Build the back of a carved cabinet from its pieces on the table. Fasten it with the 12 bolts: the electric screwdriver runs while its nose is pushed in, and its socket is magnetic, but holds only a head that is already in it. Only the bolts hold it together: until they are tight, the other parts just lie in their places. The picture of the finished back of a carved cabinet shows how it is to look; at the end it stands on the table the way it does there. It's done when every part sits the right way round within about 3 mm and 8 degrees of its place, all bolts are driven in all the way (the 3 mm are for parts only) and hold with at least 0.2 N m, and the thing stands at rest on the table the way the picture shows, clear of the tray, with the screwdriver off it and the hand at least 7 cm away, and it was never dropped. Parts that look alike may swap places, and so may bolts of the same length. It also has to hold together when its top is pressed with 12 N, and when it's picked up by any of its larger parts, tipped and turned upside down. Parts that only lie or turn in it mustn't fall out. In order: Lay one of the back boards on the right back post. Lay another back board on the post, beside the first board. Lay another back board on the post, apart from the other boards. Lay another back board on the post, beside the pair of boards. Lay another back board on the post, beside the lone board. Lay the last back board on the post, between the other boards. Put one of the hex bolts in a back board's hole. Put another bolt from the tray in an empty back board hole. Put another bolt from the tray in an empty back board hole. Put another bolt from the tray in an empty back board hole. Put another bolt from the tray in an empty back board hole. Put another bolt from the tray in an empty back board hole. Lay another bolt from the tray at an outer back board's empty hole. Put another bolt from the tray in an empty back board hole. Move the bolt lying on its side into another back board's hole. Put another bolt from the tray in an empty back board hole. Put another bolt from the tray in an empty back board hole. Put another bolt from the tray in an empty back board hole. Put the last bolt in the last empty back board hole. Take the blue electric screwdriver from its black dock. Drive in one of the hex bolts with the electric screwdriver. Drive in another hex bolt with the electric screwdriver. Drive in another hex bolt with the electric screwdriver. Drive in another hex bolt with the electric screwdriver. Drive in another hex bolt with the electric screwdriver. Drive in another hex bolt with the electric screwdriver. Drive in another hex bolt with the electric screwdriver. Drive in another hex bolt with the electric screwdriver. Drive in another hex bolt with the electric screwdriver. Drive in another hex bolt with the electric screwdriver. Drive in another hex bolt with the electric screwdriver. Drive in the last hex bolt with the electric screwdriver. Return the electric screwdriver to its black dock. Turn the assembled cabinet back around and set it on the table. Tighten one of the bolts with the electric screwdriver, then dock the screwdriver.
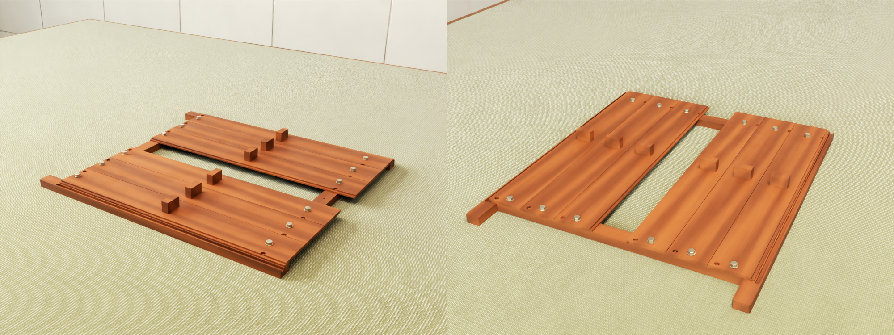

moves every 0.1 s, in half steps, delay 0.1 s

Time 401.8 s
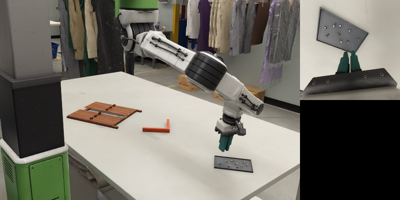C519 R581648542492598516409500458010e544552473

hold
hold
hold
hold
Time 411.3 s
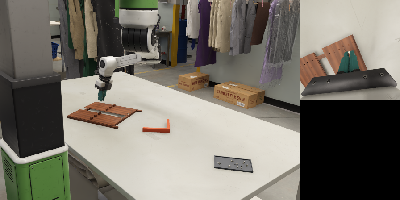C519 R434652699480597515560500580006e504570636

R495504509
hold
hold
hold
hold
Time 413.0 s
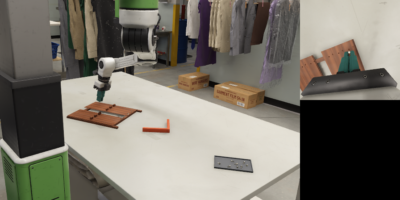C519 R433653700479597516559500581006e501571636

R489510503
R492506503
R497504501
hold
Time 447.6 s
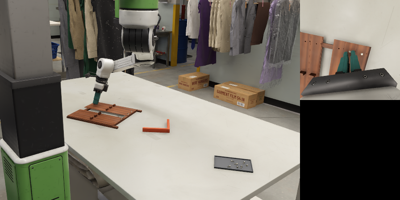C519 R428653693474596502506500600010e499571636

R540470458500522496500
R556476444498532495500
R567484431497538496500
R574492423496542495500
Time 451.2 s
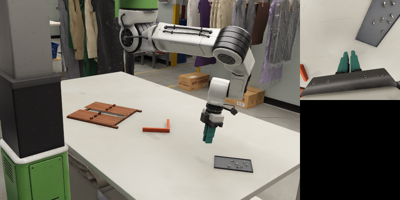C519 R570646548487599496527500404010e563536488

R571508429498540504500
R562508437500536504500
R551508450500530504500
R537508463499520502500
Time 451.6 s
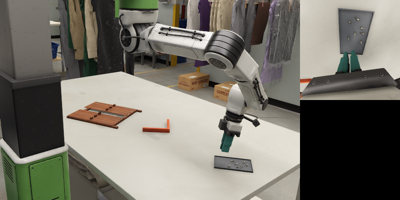C519 R583647536483598499503500400010e558537483

R523506478500512500500
R510502489
hold
hold
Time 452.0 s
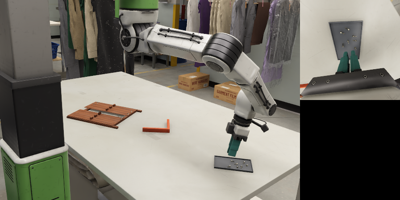C519 R587648532482598501495500400010e556539481

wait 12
R500500500499500502500
R502502501501500507500
R504506502501500516500
R507510499501500525500
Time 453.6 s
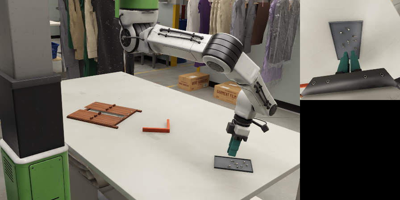C519 R587649532480598501495500400010e557540481

R509514500500500534500
R511516501502500544500e535564545
R511516501502498548500e532582555
R512514499503498547500
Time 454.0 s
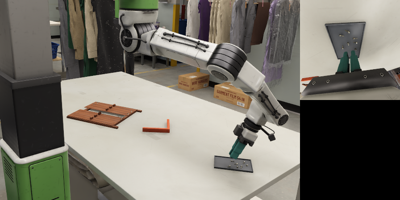C519 R589652532456590502495499400010e563550488

R509512500503500542500
R509514500499500536500
R507510499501500525500
R504506500500500513500
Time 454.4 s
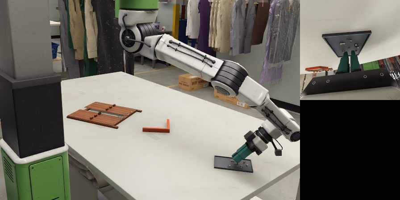C519 R591654532430571503496500400010e570565503

R501504498499500506500
R501506498
R501506498
R500506500
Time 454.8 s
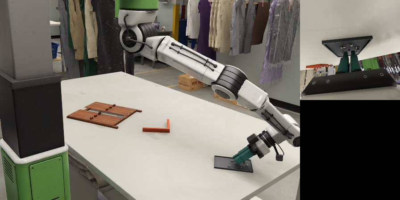C519 R592656532425566503496500400010e571569509

R500506500
R500504500
R500502500
R498502499
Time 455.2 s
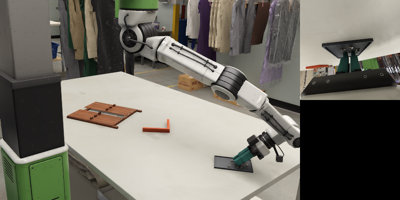C519 R592657532425567503496500400010e571570509

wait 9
R500502500500500500490
hold
hold
hold
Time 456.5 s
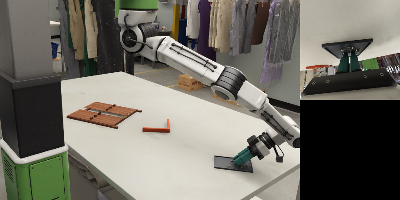C519 R592657532425566503496500400007e571570510

hold
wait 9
R497496501
R497490501
R499480502500498496500
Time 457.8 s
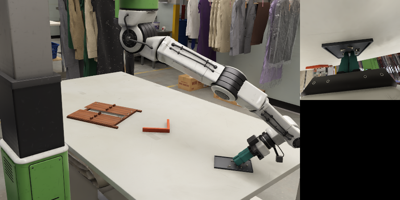C519 R591657532425566503496500400006e571569509

R498472504501496489500
R492468507500492478500
R483468511500488469500e476438433
R471472521503478459500e462448426
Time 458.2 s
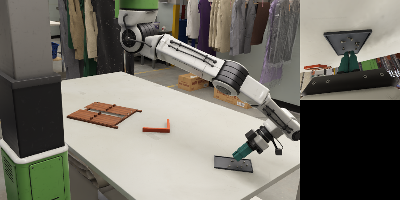C519 R591652533432573500500500400006e570562502

R463478528506470454500
R453480539510462455500e468452449
R446482548512452459500
R437486555514446464500
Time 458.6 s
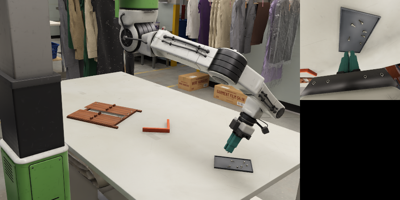C519 R583647538459591492521501402006e562550488

R429490558513442471500
R426492561515440476500
R425494562516438481500e511496513
R422496563516436486500
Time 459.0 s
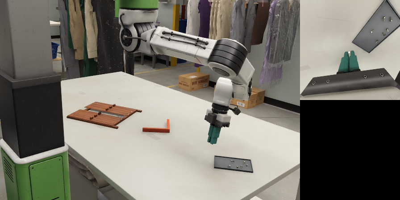C519 R567644552489599491565500424006e563544488

R421496565515434488500
R423496566516434490500
R423496566514434494500
R420496567513434496500
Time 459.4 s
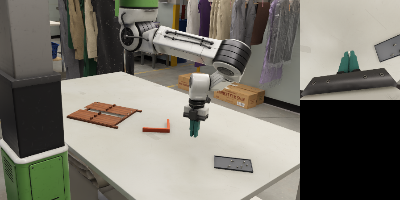C519 R550644567500600501593500464006e570547497

R420496567514434498500
R423496566513434500500
R423496566511432501500
R421498565510432503500
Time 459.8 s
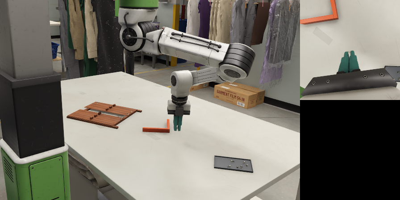C519 R533643581498599511599500514006e579552516

R419500564509432505500
R421502565509432505500
R422504568507432504500
R420504567506432505500
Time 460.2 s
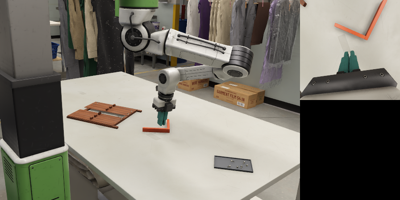C519 R516643595489598514579500561006e584557544

R418504566505432507500
R418504566503432506500
R420504567502432505500e470510644
R422508568502432505500
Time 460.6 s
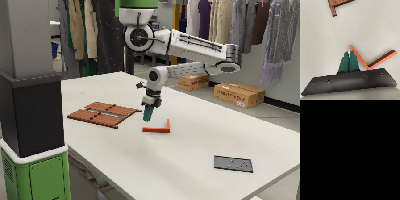C519 R498644610479597508538501592006e580560576

R424510569503434504500
R423512566503434504500
R425518562501434503500
R433520555501440503500
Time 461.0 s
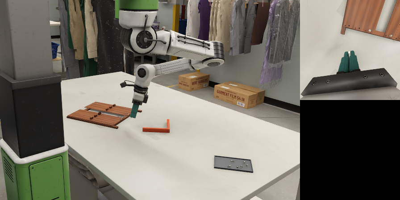C519 R484647623475597499495500600006e571560597

R441522548501448503500
R457520534501464503500
R475516523500478500500
R487508511500488500500
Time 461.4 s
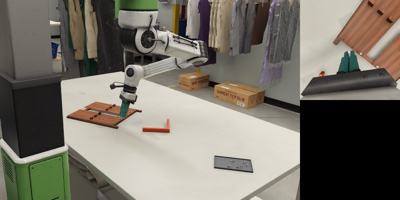C519 R471651633476596489458500591006e557563613

hold
hold
hold
hold
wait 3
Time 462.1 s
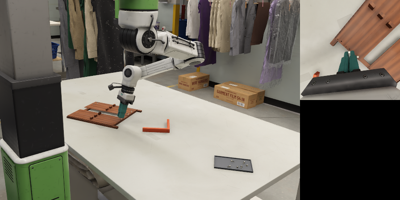C519 R469652634476596488454500589006e555564615

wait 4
R500500500
hold
R496502498
R493506496
R493508496
R493508496
R493508496
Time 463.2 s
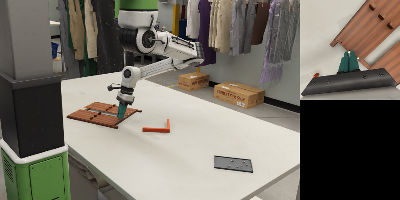C519 R468653634476596488454500589006e554565615

R495508497
hold
R500502500
R500502500
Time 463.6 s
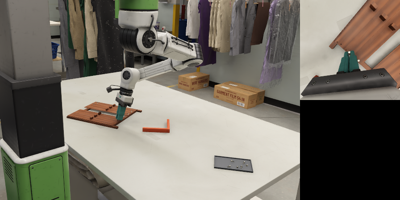C519 R467655633476596488454500589006e553566616

R500502500
R500502500
R500502500
R500502500
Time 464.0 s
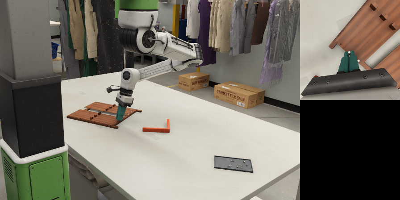C519 R467656633476596488454500589006e553566616

R500502500
R500502500
R500502500
R500502500
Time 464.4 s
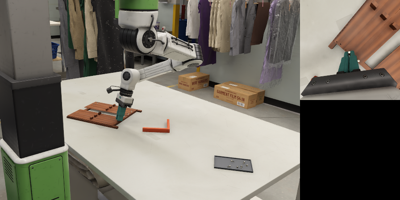C519 R467656634476596488454500589006e553567616

R500502500
R500502500
hold
R500502500
hold
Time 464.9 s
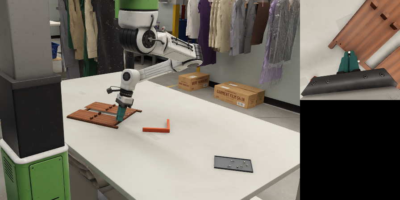C519 R467657634476596487453500589006e553567616

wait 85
R500502500500500500514
R500502500500500500504
hold
hold
hold
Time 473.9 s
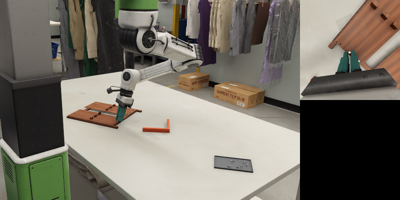C519 R467657634476596487453500589009e553567616

hold
hold
R500498500
R500494500
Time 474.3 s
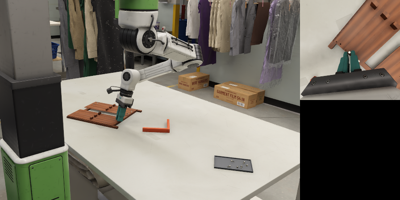C519 R467657634476596487453500589010e553567616

R502482496501502498500
R506470492501506498500
R520466483501512498500
R535468471501522498500
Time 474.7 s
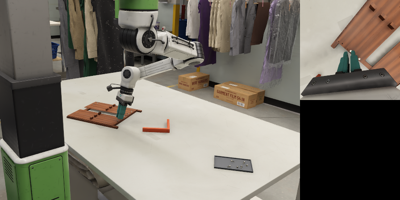C519 R468652632477597489456500590010e554564616

R554474456502532496500
R569478446501542494500e566478429
R577484439500548491500
R581490436500548491500
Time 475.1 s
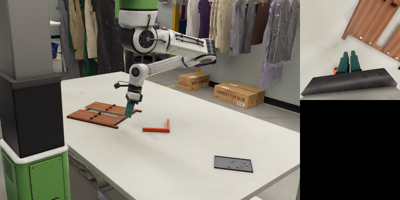C519 R483646621479598497486500599010e569558600

R581494436500548491500
R578494437499548493500
R581494436497550492500
R586494434497552492500
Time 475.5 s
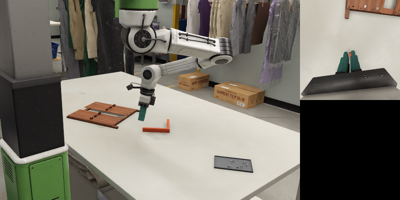C519 R499645609484599503518500598010e578555584

R587494432496552491500
R584496433496550491500
R582498434495550493500
R582500432495550493500
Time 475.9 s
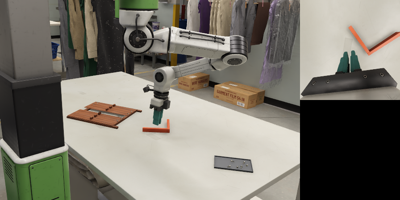C519 R519644593492600505558500581010e586548550

R583500431495552493500
R584498429494552495500
R583498431493552496500
R582500432491552495500
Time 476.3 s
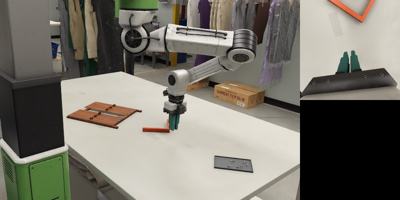C519 R538644577498600503585501553010e583539523

R584500433491552495500
R586498434493550496500
R586498434492550498500e460476421
R582500434492550498500e454500415
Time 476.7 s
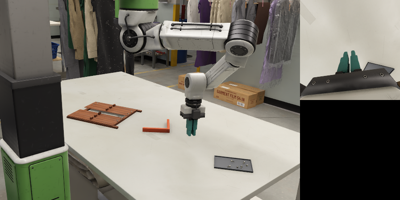C519 R554644565500600497598500521010e577532510

R579504435492550498500
R580506438491548500500e468500454
R583506435491550500500
R585502432493550501500e470506462
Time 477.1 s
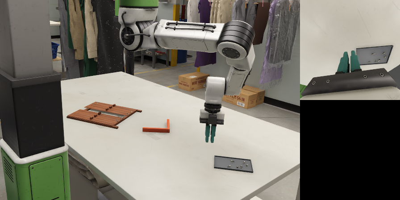C519 R574645549498600490598500479010e567532493

R585502432493550501500e469526459
R579508435492548503500
R569512441494542503500
R559514452495536502500
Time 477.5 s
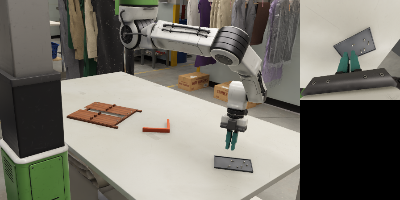C519 R589646536492599487586500449010e563535488

R543510464496528500500
R527508478497518501500
R514504491
R504500497500502500500
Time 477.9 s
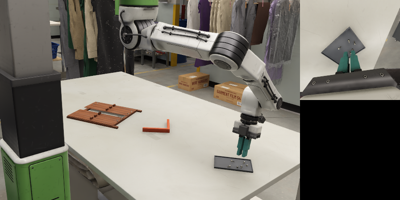C519 R597648530488598487576500434010e563539487

hold
hold
R500500500
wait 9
R502502501496500503500
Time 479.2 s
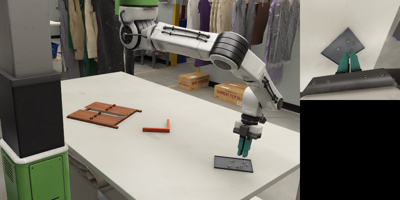C519 R598649529488598487575500434010e563539487

R501504503489500508500
R502508505481498515500
R506512505476498521500e540534557
R510516507468498526500e544552572
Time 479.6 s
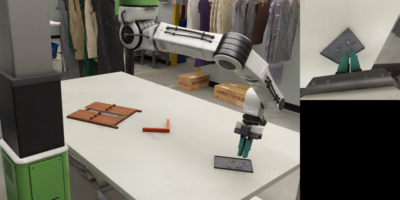C519 R598650530478594474576500435010e569543496

R508516511465498529500e543562586
R507512513464498531500e538564596
R507512508465498529500
R507512508469498525500
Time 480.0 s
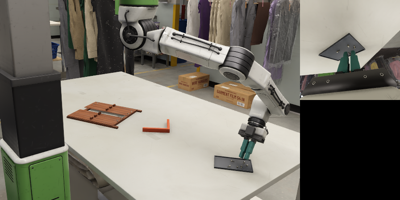C519 R600653532459578452577500436010e578556516

R505510507476498519500
R503508504486498511500
R500506500493498505500
R500506500
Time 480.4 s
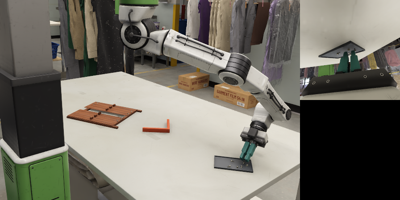C519 R601655533453567442577500437010e580562528

R500504500
R500504500
R499506502
R499506502
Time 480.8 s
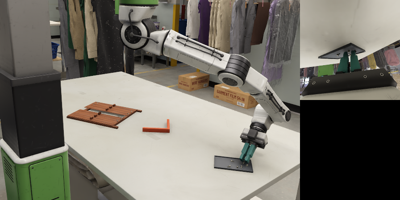C519 R601657533453566442578500437010e580563529

hold
hold
R500502500
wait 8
R498502499500500500490
hold
hold
hold
